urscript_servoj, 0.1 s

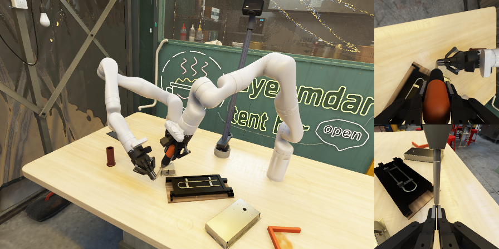R joints -49 64 -54 113 -14 24 108, 497 -194 849, 14 78 -61, 98 -17 0, 2. L joints 28 39 -7 66 -20 67 -8, 516 -93 1016, -8 -41 -91, -30 -86 41, 35. Camera 1173 251 1484, -83 -36 -42, -43 90 8
servoj([-0.8600, 1.1099, -0.9444, 1.9716, -0.2517, 0.4211, 1.8921]) # right
rq_move(250) # right
servoj([0.4885, 0.6745, -0.1228, 1.1565, -0.3476, 1.1684, -0.1459]) # left
rq_move(151) # left

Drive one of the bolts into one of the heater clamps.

servoj([-0.8626, 1.1112, -0.9467, 1.9712, -0.2521, 0.4234, 1.8934]) # right
rq_move(255) # right
servoj([0.5206, 0.6686, -0.0672, 1.1614, -0.3819, 1.1698, -0.3741]) # left
rq_move(179) # left
